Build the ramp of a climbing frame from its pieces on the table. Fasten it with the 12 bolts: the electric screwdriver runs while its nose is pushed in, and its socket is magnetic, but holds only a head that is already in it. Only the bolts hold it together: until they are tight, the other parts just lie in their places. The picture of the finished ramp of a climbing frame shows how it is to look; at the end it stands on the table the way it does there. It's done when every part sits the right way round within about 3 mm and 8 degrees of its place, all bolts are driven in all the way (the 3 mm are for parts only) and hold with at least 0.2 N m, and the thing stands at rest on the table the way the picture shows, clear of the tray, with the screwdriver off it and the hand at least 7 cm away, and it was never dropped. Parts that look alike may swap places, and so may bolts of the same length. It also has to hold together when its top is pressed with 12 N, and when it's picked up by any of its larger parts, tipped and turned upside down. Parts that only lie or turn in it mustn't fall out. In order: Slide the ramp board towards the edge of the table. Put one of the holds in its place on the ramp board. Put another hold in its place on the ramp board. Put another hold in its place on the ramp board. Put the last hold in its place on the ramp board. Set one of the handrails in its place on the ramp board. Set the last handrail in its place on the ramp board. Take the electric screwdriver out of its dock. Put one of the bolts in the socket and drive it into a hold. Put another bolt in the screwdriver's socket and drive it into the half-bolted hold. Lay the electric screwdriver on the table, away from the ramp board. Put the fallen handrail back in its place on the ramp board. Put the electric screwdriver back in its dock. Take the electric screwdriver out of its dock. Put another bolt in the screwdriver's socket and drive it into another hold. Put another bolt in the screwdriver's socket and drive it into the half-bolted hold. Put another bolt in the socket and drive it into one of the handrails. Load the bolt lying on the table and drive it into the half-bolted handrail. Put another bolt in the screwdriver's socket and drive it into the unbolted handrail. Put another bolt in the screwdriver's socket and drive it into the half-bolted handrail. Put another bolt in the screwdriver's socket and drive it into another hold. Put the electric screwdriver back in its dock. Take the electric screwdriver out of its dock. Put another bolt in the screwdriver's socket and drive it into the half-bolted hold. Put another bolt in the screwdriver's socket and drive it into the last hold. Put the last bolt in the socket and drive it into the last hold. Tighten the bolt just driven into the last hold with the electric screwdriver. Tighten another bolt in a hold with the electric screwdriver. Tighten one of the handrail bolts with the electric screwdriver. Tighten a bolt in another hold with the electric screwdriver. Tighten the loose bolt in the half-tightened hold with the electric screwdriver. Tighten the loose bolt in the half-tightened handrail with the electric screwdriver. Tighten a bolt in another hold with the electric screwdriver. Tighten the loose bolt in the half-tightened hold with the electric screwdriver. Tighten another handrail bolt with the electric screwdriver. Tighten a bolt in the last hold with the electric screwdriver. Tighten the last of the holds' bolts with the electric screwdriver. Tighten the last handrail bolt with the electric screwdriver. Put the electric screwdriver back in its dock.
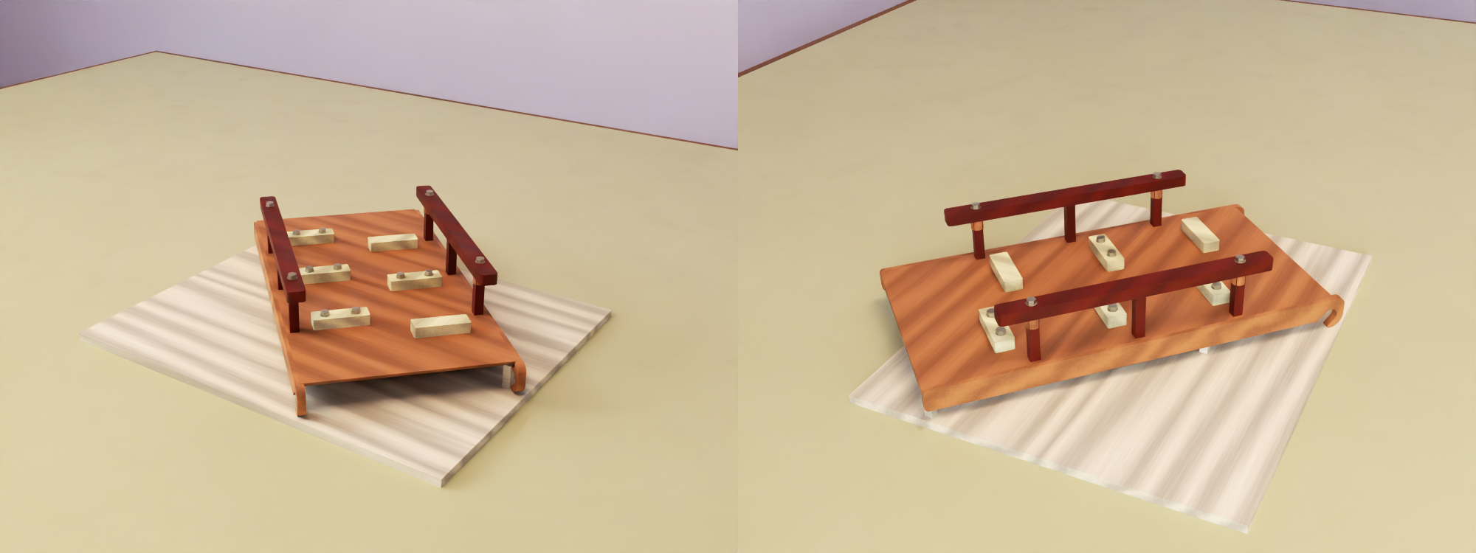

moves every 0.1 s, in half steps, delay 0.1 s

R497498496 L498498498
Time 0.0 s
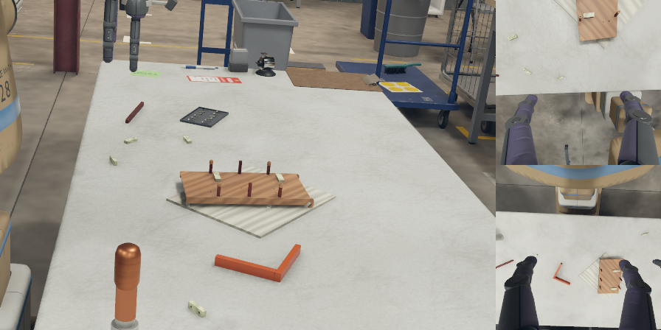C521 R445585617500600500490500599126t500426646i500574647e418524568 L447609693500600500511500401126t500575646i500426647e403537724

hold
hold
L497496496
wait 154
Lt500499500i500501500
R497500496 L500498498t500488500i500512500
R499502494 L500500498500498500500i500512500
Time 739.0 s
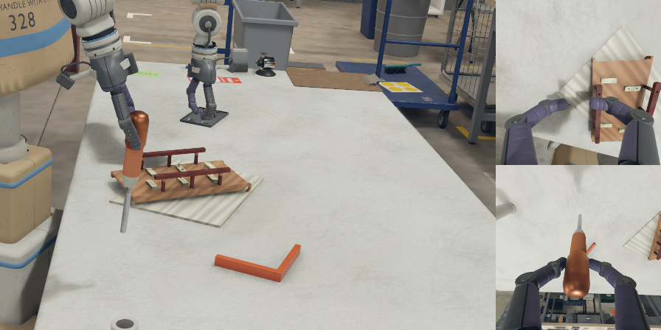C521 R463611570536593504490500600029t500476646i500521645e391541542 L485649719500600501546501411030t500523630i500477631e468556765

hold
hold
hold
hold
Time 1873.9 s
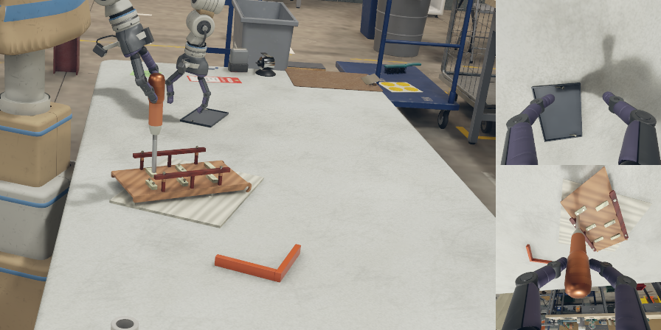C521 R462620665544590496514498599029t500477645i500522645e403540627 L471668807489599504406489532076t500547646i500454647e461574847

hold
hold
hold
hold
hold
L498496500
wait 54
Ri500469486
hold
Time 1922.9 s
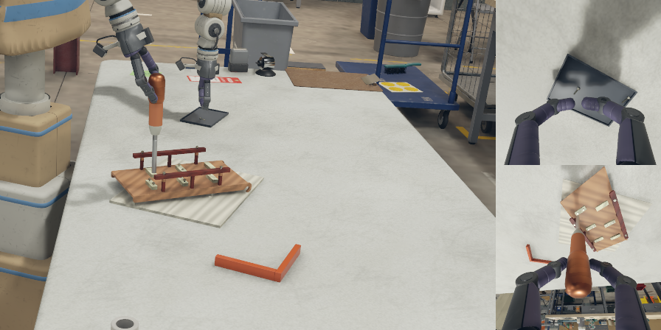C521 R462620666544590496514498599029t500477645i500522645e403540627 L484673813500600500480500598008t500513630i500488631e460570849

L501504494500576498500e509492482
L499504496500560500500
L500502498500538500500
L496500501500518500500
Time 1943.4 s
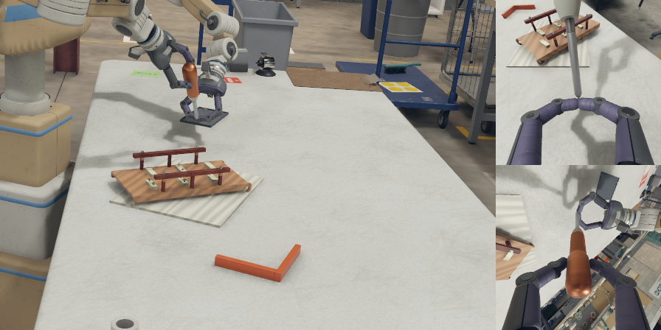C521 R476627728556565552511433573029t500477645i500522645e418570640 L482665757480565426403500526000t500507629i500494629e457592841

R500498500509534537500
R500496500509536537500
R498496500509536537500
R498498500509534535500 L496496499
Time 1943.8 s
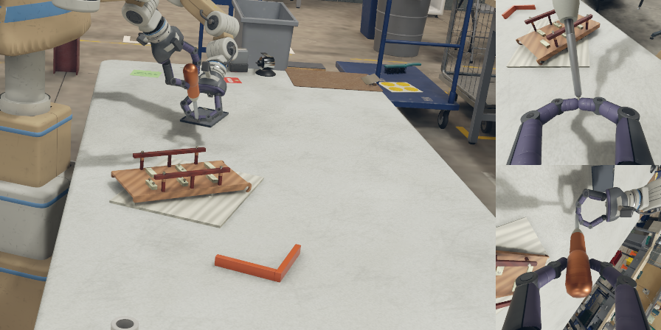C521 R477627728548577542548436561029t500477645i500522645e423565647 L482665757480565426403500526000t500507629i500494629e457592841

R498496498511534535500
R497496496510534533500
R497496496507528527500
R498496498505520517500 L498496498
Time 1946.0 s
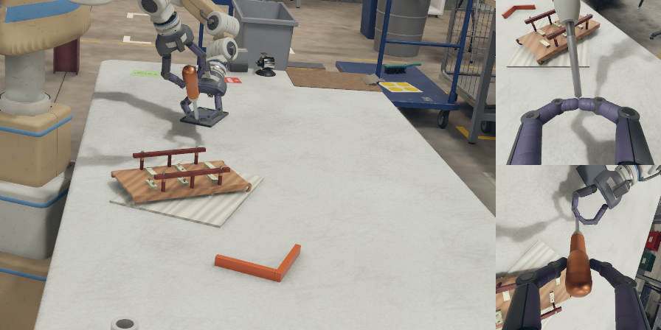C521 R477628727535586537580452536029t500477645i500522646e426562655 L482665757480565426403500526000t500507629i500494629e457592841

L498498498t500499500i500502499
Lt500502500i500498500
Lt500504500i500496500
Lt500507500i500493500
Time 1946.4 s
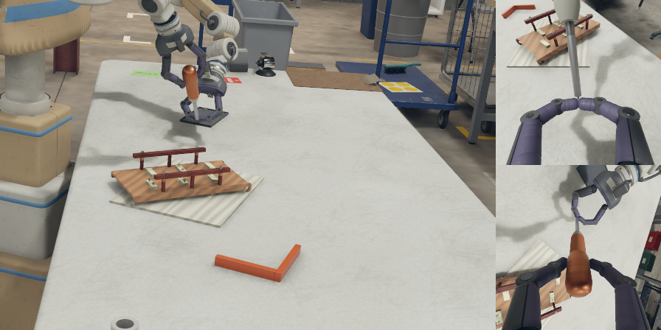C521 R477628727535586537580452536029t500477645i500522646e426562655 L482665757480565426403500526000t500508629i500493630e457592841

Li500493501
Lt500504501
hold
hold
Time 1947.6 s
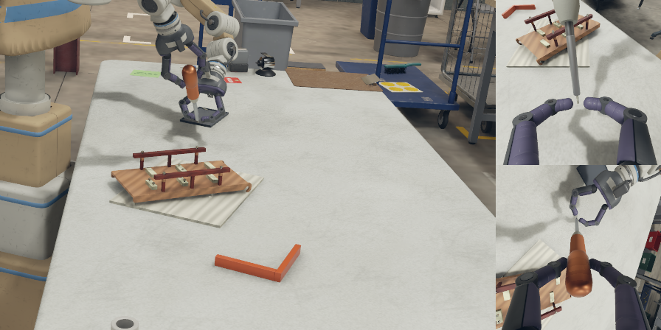C521 R477628727535586537580452536029t500477645i500522646e426562655 L482665757480565426403500526014t500516630i500485630e457592841

hold
hold
hold
hold
hold
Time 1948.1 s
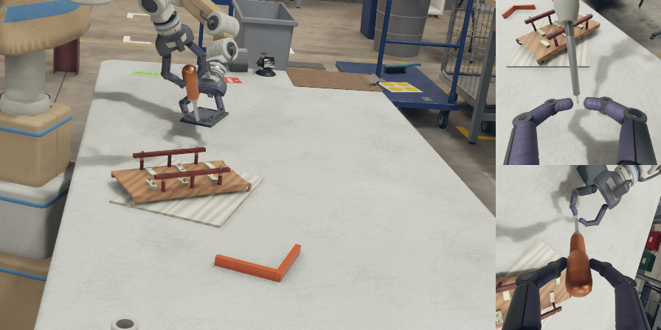C521 R477628727535586537580452536029t500477645i500522646e426562655 L482665757480565426403500526014t500516630i500485630e457592841

hold
hold
hold
hold
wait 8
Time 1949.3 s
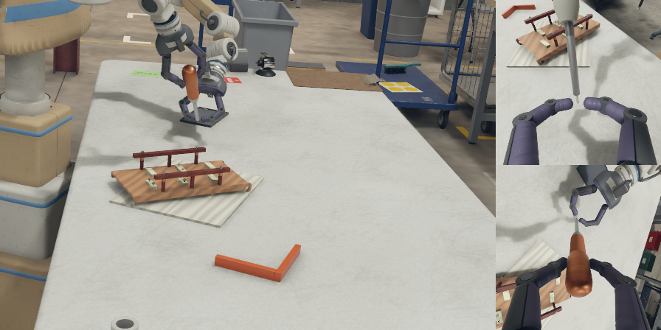C521 R477628727535586537580452536029t500477645i500522646e426562655 L482665757480565426403500526014t500516630i500485630e457592841

hold
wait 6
L498494500
L499492504
R495492497 L500486510
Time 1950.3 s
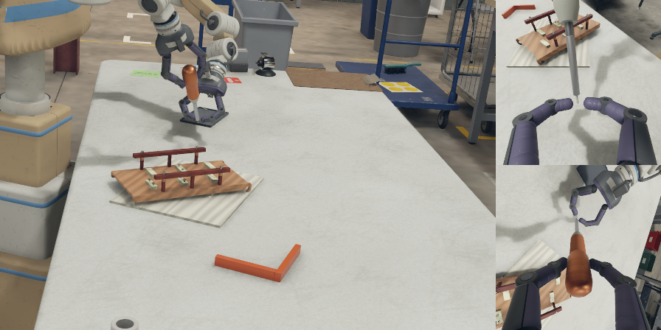C521 R477628727535586537580452536029t500477645i500522646e426562655 L482665757480565426403500526014t500516630i500485630e457592841

R495486493 L499482516
R494474479498498498500 L502476520
R493462465493496497500 L503476524e504478509
R501456451486490492500 L503482518
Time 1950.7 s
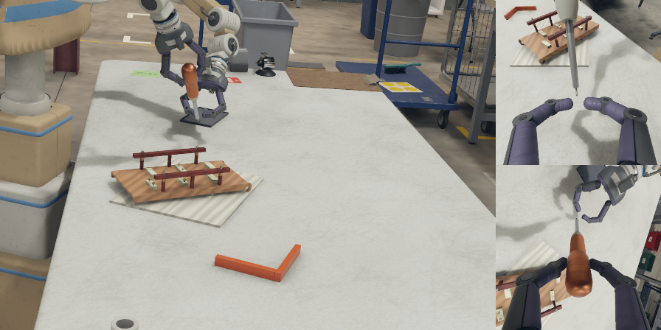C521 R476626726535586536580452537029t500477645i500522646e426561654 L483662761480565426403500526014t500516630i500485630e457590844

R508456446477484488500 L501490518
R515466442469478488500 L500498533
R521468447465474486500 L502496555
R523472451465472486500 L502496577502502498500
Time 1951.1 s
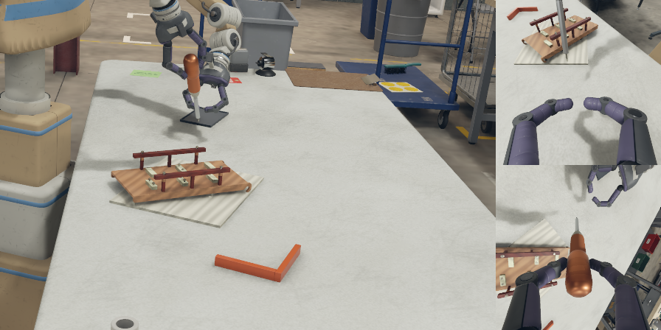C521 R478618715538588527572453552029t500477645i500522646e424553651 L484660765480565426403500526014t500516630i500485630e456587846

R523476451465472486500 L502494585503506493500t500507500i500493500
R523478449465470486500 L502492583507514484500t500518502i500481503
R523480449465468488500 L501492571511524473500t500520509i500474515
R525482448466466492500e496472511 L501492557515534462500t500532515i500464515
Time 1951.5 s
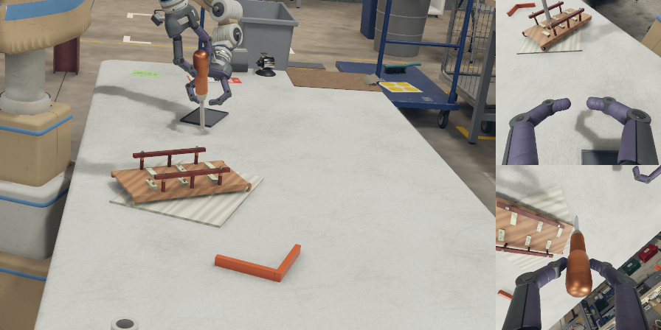C521 R484614705542590513554464576029t500477645i500522646e424545653 L485660782481567429405505530028t500523630i500478631e454583854

R525486448468466494500 L499492547518542458500t500533513i500466511
R525490450469466496500 L500492545522548455500t500523506
R524492453471468499500 L502490540524550457500t500512501i500489500e510458500
R521496459474470501500 L501492538525552459500t500505500
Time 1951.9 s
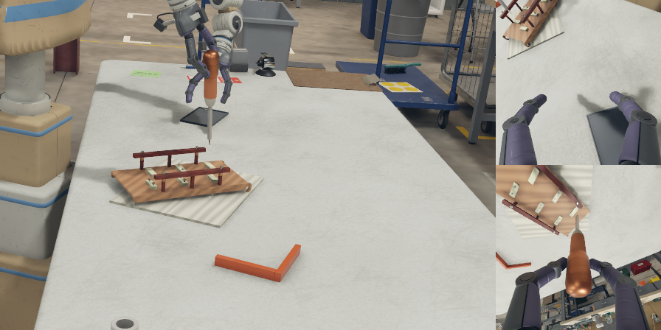C521 R490612694544590503532482593029t500477645i500522646e423541654 L486659794484580442422525557106t500561647i500438647e453576858

R518502466478474500500 L499492539525556463500t500503500
R510512480486484501500 L497492539526556467500t500501500
R504520489492492501500 L497492539527558468500
R499526494 L498494541527560472500
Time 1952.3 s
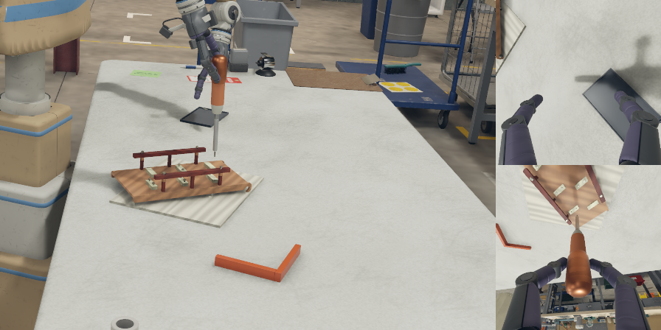C521 R494613687543590497515496599029t500477645i500522646e423540656 L487658803489592462457530585114t500566646i500435647e454569859

R497528496 L498496541528560476500
R497524496500500498500 L499496539528560478500
R496518499 L498496535529558482500
R496510499 L497494529526550487500e518480476
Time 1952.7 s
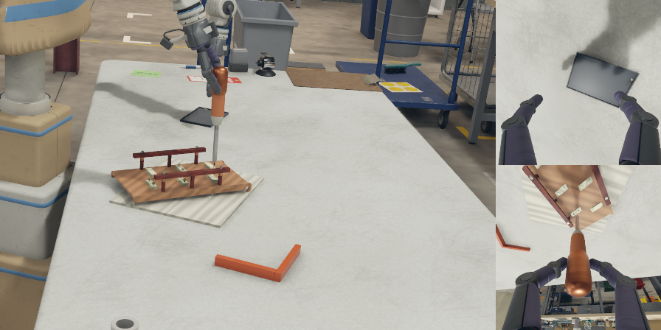C521 R495619687543590496514498599029t500477645i500522645e424544656 L487658812495599483502517599114t500565646i500435647e456565857

Re503500506 L498494523521540492500
R496496499 L499496515513524495500
L499496506507512497500
hold
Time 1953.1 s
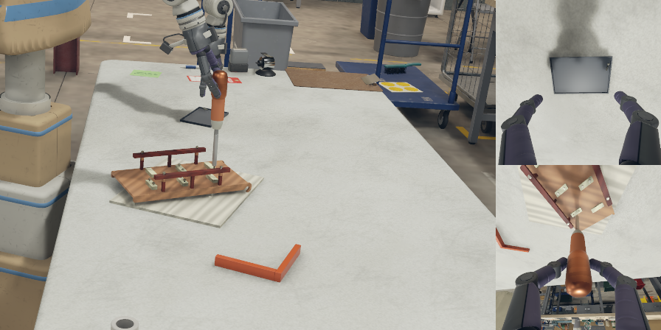C521 R495621687543590496514498599029t500477645i500522646e425544656 L488658817499600498530502595114t500565646i500435647e458561854

R496496499
hold
hold
hold
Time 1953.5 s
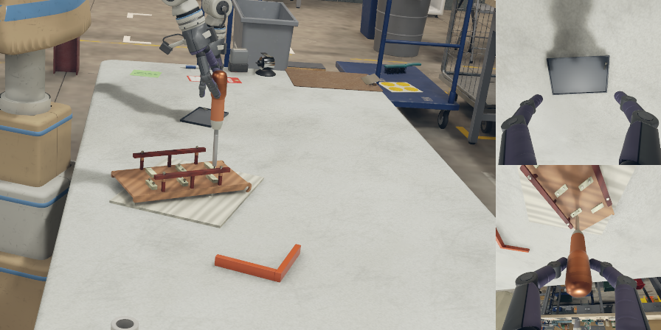C521 R494621687543590496514498599029t500477645i500522646e425544656 L488658818500600500533500594114t500565646i500435647e458561854

hold
hold
hold
hold
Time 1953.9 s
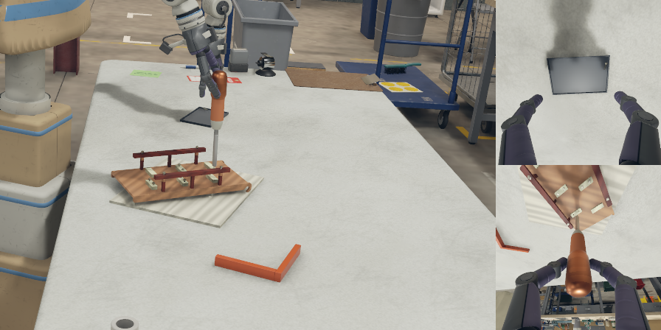C521 R494621687543590496514498599029t500477645i500522646e425544656 L488658818500600500533500595114t500565646i500435647e458561854

hold
hold
hold
hold
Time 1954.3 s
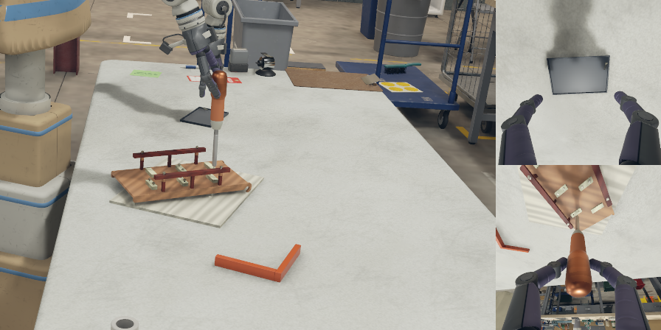C521 R494621687543590496514498599029t500477645i500522646e425544656 L488658818500600500533500595114t500565646i500435647e458561854

hold
hold
hold
hold
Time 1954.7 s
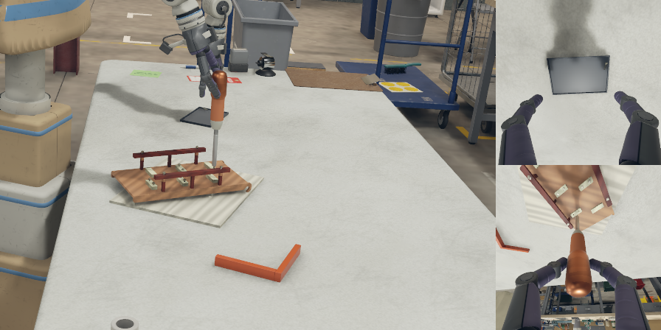C521 R494621687543590496514498599029t500477645i500522646e425544656 L488658818500600500533500595114t500565646i500435647e458561854

hold
hold
hold
hold
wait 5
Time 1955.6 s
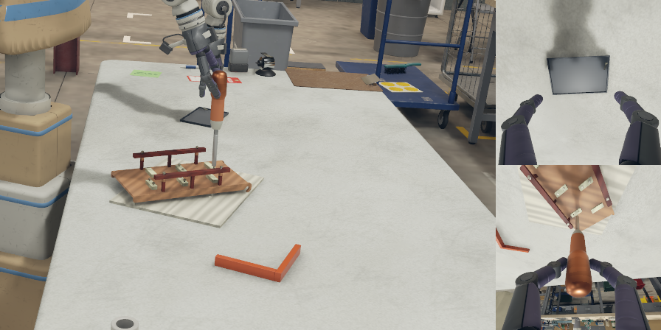C521 R494621687543590496514498599029t500477645i500522646e425544656 L488658818500600500533500595114t500565646i500435647e458561854

hold
hold
hold
hold
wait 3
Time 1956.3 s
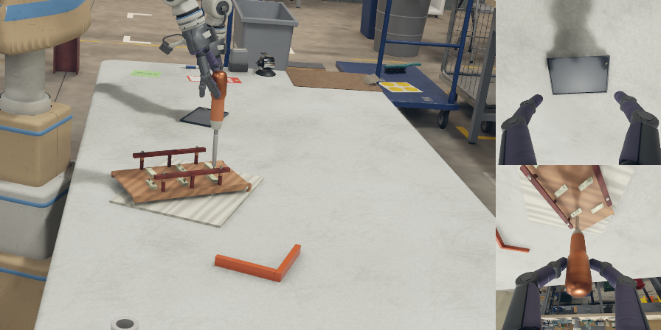C521 R494621687543590496514498599029t500477645i500522646e425544656 L488658818500600500533500595114t500565646i500435647e458561854

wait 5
R496496499
R492498501
R491500504
R489502504
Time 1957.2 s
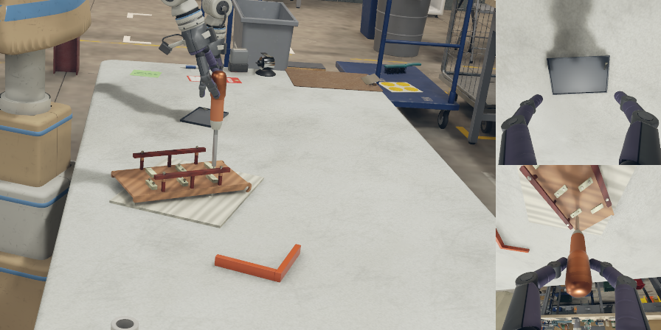C521 R494622687543590496514498599029t500477645i500522645e425544656 L488658818500600500533500595114t500565646i500435647e458561854

R489502504
R490502502
R492500501
R494500501
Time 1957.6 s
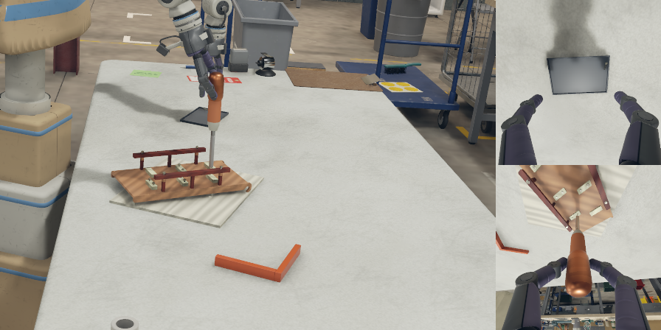C521 R493623688543590496514498599029t500477645i500522645e425545656 L488658818500600500533500595114t500565646i500435647e458561854

R494500499
R496500499
R496500499
R496500499
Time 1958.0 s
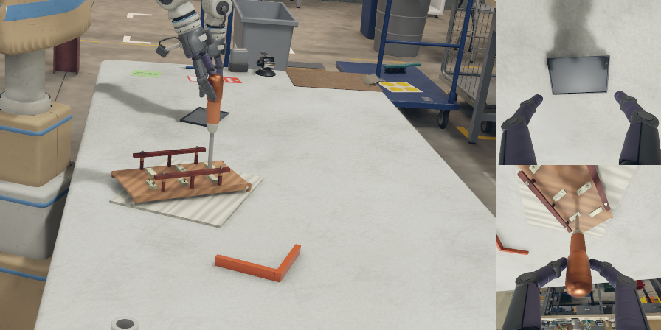C521 R492624688543590496514498599029t500477645i500522645e425545655 L488658818500600500533500595114t500565646i500435647e458561854

R496500499
Rt500522491i500467484
R498500498
hold
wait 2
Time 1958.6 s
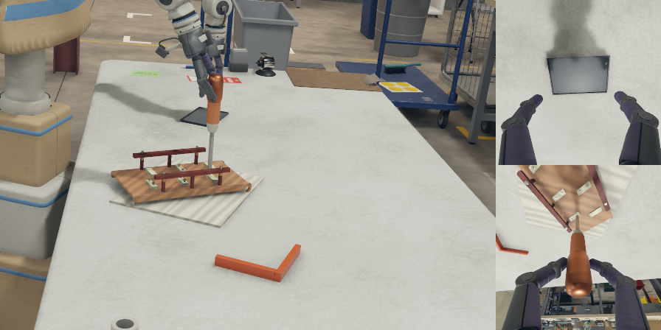C521 R492624688543590496514498599029t500477645i500522645e425546656 L488658818500600500533500595114t500565646i500435647e458561854

hold
hold
hold
hold
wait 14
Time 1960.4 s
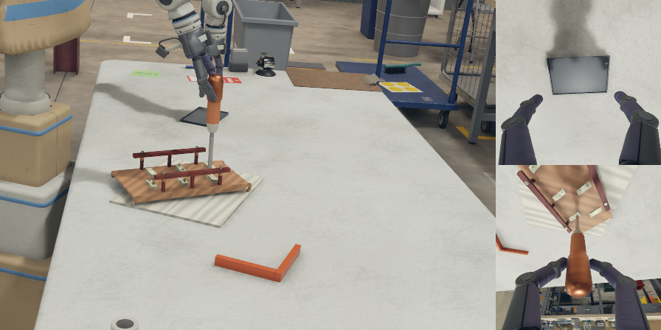C521 R492624688543590496514498599029t500477645i500522645e425546656 L488658818500600500533500595114t500565646i500435647e458561854

hold
hold
hold
hold
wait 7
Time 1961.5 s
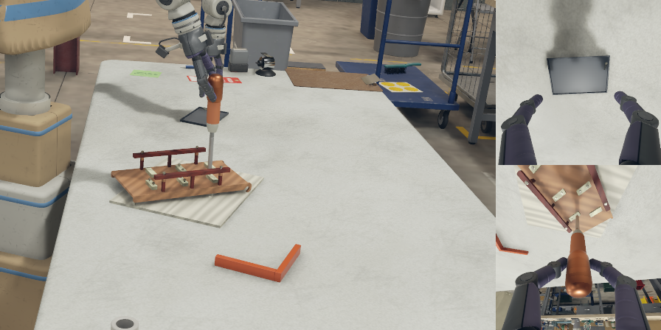C521 R492624688543590496514498599029t500477645i500522645e425546656 L488658818500600500533500595114t500565646i500435647e458561854

R496498499
R496494499
R497494496
R497492496
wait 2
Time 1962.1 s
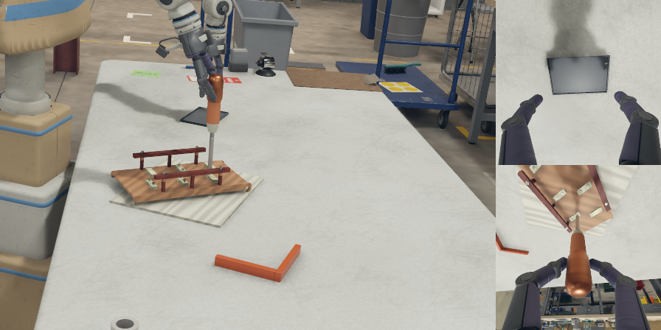C521 R492624688543590496514498599029t500477645i500522645e425545655 L488658818500600500533500595114t500565646i500435647e458561854

hold
R498496498
hold
R498498498
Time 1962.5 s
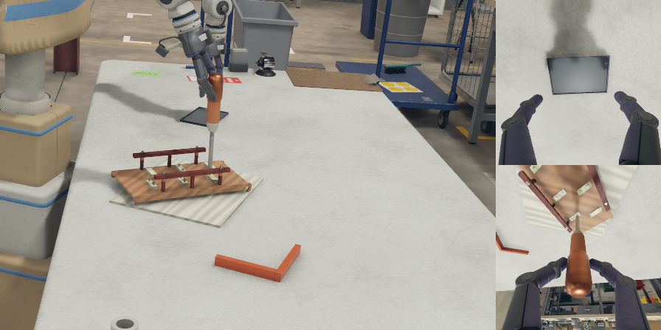C521 R492623688543590496514498599029t500477645i500522645e425545655 L488658818500600500533500595114t500565646i500435647e458561854

R496498501
R496500501
hold
hold
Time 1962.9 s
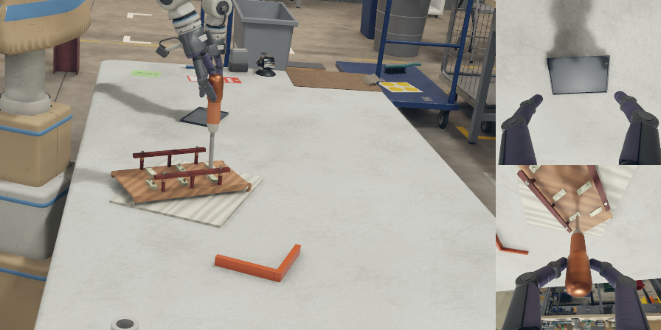C521 R492624688543590496514498599029t500477645i500522645e425546656 L488658818500600500533500595114t500565646i500435647e458561854

hold
R495496497
hold
hold
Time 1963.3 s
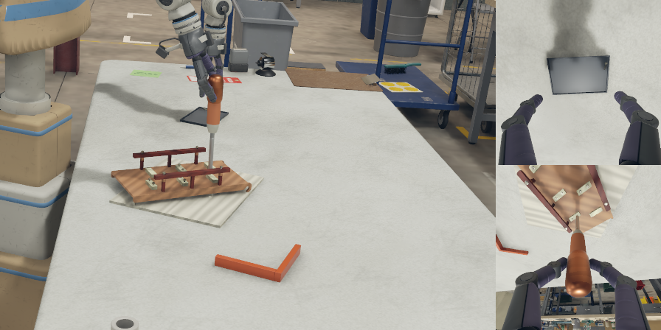C521 R492624688543590496514498599029t500477645i500522645e425546655 L488658818500600500533500595114t500565646i500435647e458561854

hold
hold
hold
hold
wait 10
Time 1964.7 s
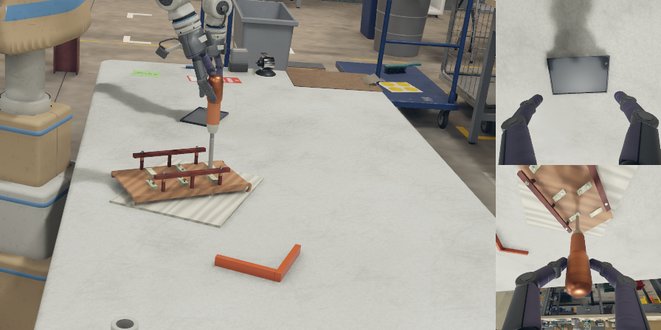C521 R492624688543590496514498599029t500477645i500522645e425546655 L488658818500600500533500595114t500565646i500435647e458561854

hold
hold
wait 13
R498498498
R498502498
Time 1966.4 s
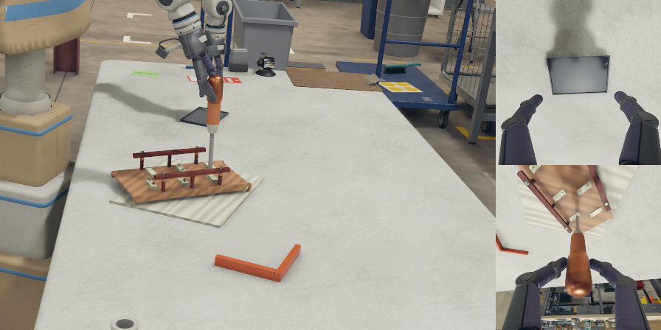C521 R492624688543590496514498599029t500477645i500522645e425546655 L488658818500600500533500595114t500565646i500435647e458561854

R498504498
R496504499
R496502499
R496502499
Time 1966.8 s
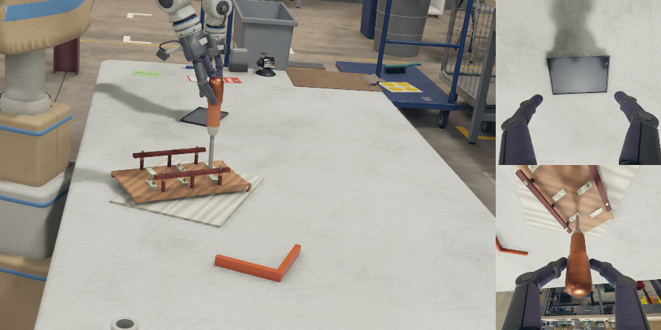C521 R493626688543590496514498599029t500477645i500522645e425547656 L488658818500600500533500595114t500565646i500435647e458561854

R496502499
R496502499
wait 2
R496502499
hold
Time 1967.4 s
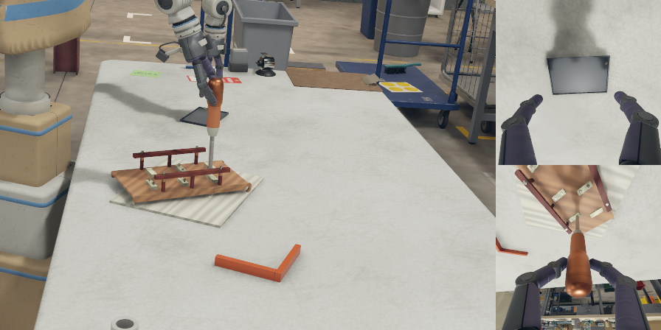C521 R493626688543590496514498599029t500477645i500522645e425547655 L488658818500600500533500595114t500565646i500435647e458561854

R496502499
hold
R496498499
R496494499
R496492499
R498492498
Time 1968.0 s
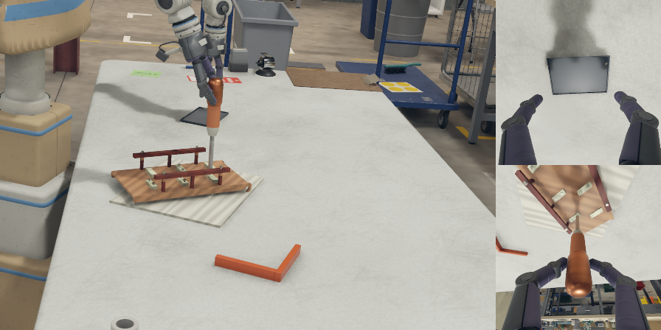C521 R492626688543590496514498599029t500477645i500522645e425547655 L488658818500600500533500595114t500565646i500435647e458561854

hold
hold
R498498500
hold
hold
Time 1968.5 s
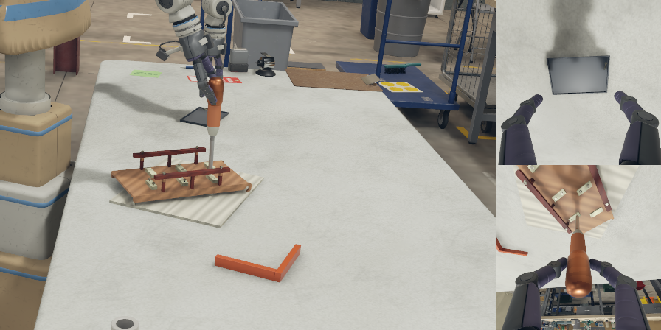C521 R493626688543590496514498599029t500477645i500522645e425547656 L488658818500600500533500595114t500565646i500435647e458561854

R496498499
hold
R496498499
hold
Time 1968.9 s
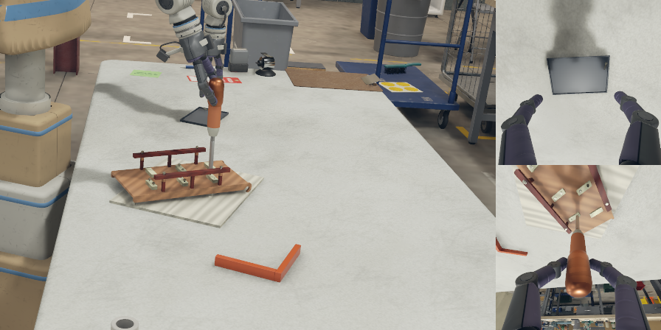C521 R493626688543590496514498599029t500477645i500522645e425547656 L488658818500600500533500595114t500565646i500435647e458561854

hold
hold
hold
hold
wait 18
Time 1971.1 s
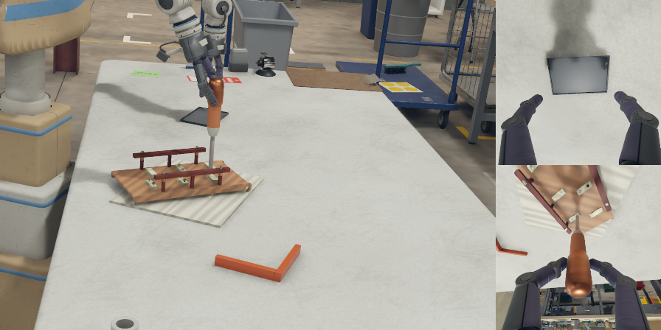C521 R493626688543590496514498599029t500477645i500522645e425547656 L488658818500600500533500595114t500565646i500435647e458561854

hold
hold
hold
hold
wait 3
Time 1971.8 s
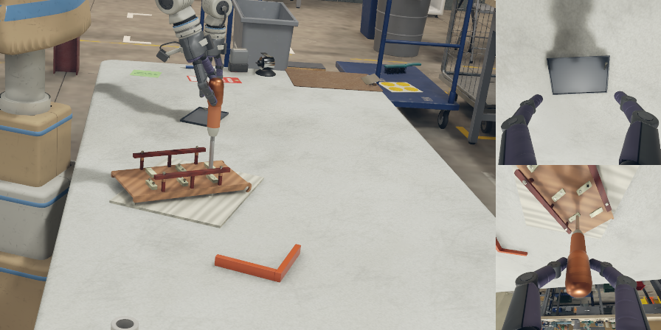C521 R493626688543590496514498599029t500477645i500522645e425547656 L488658818500600500533500595114t500565646i500435647e458561854

R498500498
R496504499
R495508497
R495508497
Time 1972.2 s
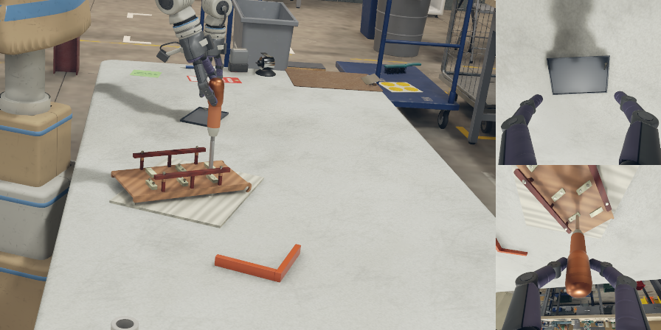C521 R493626688543590496514498599029t500477645i500522645e425547656 L488658818500600500533500595114t500565646i500435647e458561854

R497508496
hold
hold
hold
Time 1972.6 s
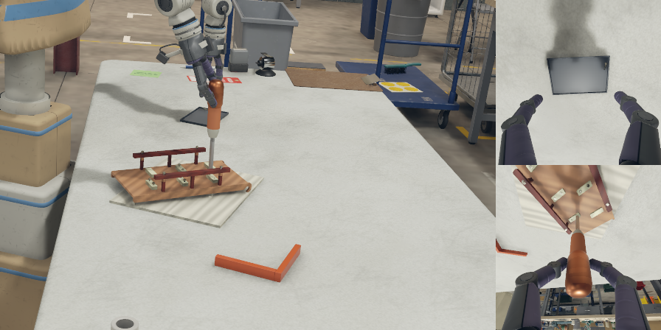C521 R493627688543590496514498599029t500477645i500522645e425548656 L488658818500600500533500595114t500565646i500435647e458561854

hold
hold
hold
R495506497
